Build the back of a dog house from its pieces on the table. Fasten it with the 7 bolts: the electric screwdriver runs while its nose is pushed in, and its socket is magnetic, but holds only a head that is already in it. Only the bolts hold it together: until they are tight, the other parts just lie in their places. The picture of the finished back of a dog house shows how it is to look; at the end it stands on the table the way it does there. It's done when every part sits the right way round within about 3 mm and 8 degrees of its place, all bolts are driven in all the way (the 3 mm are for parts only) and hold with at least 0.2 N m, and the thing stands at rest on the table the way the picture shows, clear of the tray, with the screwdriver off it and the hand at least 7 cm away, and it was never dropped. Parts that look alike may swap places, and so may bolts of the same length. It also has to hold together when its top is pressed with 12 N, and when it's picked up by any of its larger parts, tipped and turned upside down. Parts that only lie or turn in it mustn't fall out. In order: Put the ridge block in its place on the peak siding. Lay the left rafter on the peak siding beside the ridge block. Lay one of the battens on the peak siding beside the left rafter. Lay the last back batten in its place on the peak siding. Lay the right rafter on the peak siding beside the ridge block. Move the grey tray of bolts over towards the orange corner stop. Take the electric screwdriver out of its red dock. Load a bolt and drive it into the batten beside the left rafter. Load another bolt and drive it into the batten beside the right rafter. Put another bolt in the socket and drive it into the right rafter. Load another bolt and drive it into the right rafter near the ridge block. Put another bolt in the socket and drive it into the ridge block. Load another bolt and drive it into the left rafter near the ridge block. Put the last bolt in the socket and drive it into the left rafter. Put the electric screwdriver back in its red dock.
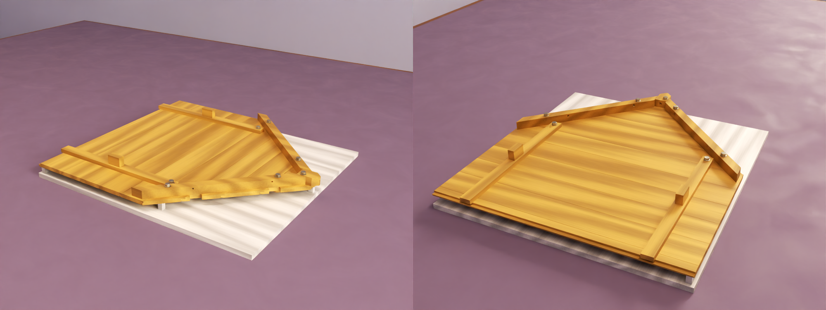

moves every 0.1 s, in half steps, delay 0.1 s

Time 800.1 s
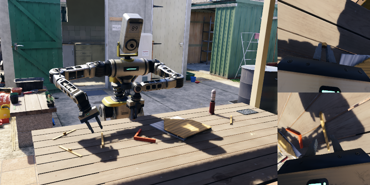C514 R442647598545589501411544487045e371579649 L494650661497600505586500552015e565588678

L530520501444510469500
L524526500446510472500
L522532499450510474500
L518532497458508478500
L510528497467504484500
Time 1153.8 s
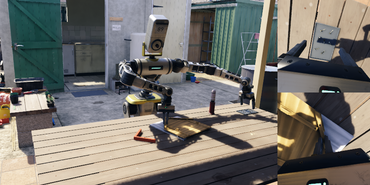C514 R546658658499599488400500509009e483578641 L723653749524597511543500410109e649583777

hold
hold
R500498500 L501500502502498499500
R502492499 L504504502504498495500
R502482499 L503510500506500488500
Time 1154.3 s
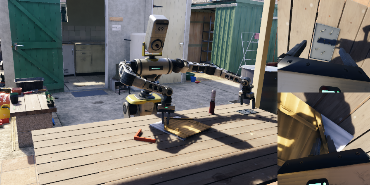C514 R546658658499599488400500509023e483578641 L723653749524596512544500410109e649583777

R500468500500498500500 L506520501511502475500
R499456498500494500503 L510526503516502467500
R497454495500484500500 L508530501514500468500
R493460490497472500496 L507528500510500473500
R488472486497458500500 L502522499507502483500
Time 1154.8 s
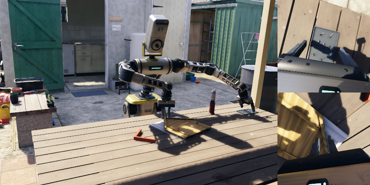C514 R546648657501599488400501500026e481573641 L725660750547585522543500410109e648583779

R483482483497446500495 L500516500
R479488481497438500500 L500512500502500499500
R478490479496436498500 L500506500
R475490479496436498500
R473490475496434498500 L500502500500500500460
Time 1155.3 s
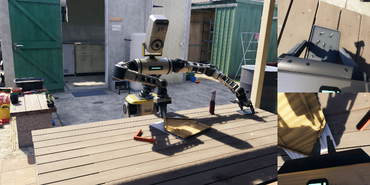C514 R541644652509599487415501448020e470569641 L725663750552582524543500410109e648586778

R471488474496434498500 L500502500500500500460
R470488472498434497496e442490514 L500502500500500500460
R469488473498434497500 L500502500500500500490e500498500
R467484474498434497500 L500502500500500500490
R468484472498434497500 L500502500500500500490
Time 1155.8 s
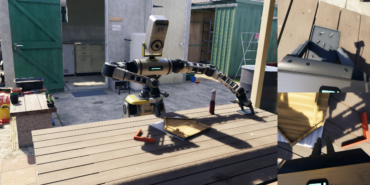C514 R532640644519598493462501407016e454567644 L725663749552582524542500409095e648586779

R468486472499434496500
R469486473499434496500
R465488475500434497497
R464486474500434497507
R464486474500434497500
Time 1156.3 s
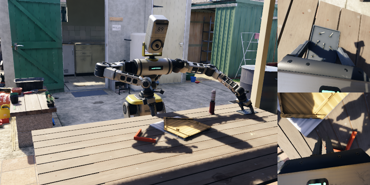C514 R523636637523597506524501403013e442568649 L725663749552582524542500409095e648585778

R462486473502434496500
R459486473502434496500
R462486473502434496500
R464486474503434498503
R467488474502434499500
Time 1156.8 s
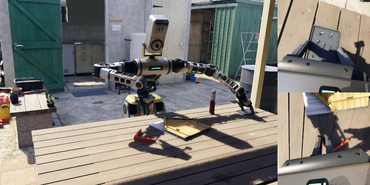C514 R512632629519596522576500435016e438570651 L725663749552582524542500409095e648585778

R465488475502434499496e519494492
R467488477504434499500 Le500500500
R468486479504434499500
R471488479503434500500
R471492479503436500500
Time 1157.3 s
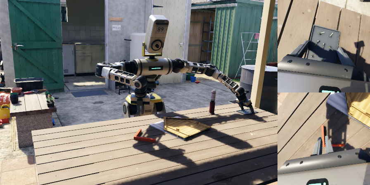C514 R503628623503595532600500493012e443568648 L725663749552582524542500409095e648585778

R474490481503442500500
R480492485504450502500
R486494490503464500500
R493496493500478500500
R498498497500488500500
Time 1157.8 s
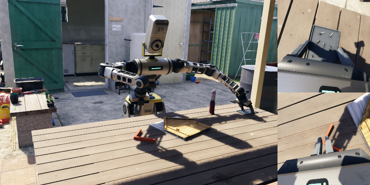C514 R497626619488594532593499538012e448568646 L725663749552582524542500409095e648585778

R500500500
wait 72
L500500500
L500498500
L498492501
L498484501
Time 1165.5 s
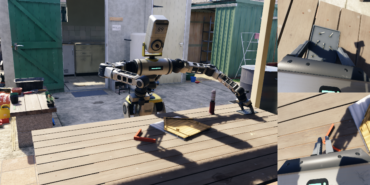C514 R497626619486594532591499541012e448568646 L725663749552582524542500409095e648585778

L498472501
L501458502
L500450500
L500450500
L500454503
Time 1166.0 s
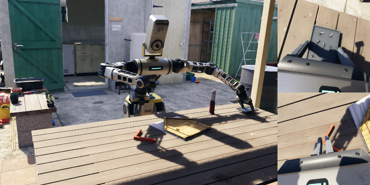C514 R497626619486594532591499541012e448568646 L725657750552582524542500409095e648582781

L500462503
L500468500
L500476500
L500482500
hold
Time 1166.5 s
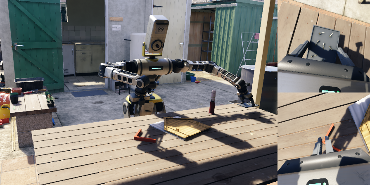C514 R497626618486594532591499541012e448568646 L725648750552582524543500409095e647578783

hold
hold
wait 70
L496492498
L494492495499504498500
L489490488499508498500
